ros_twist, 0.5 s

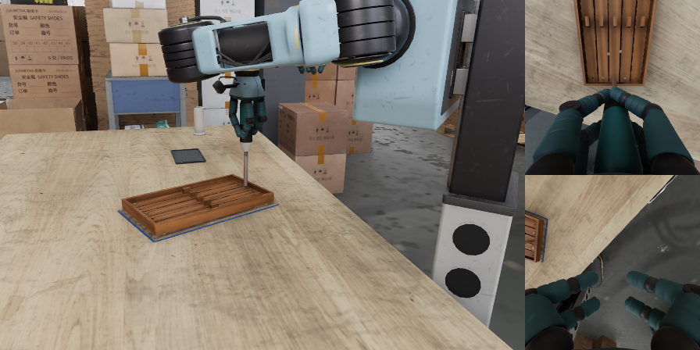R 394 -341 278, 0 0 -100, 0 -100 0, 30, tips 19 -23 109, 19 23 109, -19 23 109, -19 -23 109. L 417 -29 170, -1 -1 -100, 93 -37 0, 0, tips 22 3 129, 19 -7 131, -19 -1 128, -19 9 132. Base. Camera -132 851 411, 47 -82 -32, -86 -50 2

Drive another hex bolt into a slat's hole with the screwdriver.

right_twist: {linear: {x: 0.000, y: 0.000, z: 0.000}, angular: {x: 0.00, y: 0.00, z: 0.00}}
right_gripper: {position: 0.030}
right_thumb: {thumb_x: 0.000, thumb_y: 0.000, thumb_z: 0.000}
right_index: {index_x: 0.000, index_y: 0.000, index_z: 0.000}
right_middle: {middle_x: 0.000, middle_y: 0.000, middle_z: 0.000}
right_ring: {ring_x: 0.000, ring_y: 0.000, ring_z: 0.000}
left_twist: {linear: {x: 0.001, y: 0.000, z: -0.001}, angular: {x: 0.00, y: 0.00, z: 0.00}}
left_gripper: {position: 0.000}
left_thumb: {thumb_x: 0.000, thumb_y: 0.000, thumb_z: 0.000}
left_index: {index_x: 0.000, index_y: 0.000, index_z: 0.000}
left_middle: {middle_x: 0.000, middle_y: 0.000, middle_z: 0.000}
left_ring: {ring_x: 0.000, ring_y: 0.000, ring_z: 0.000}
cmd_vel: {linear: {x: 0.000, y: 0.000}, angular: {z: 0.000}}
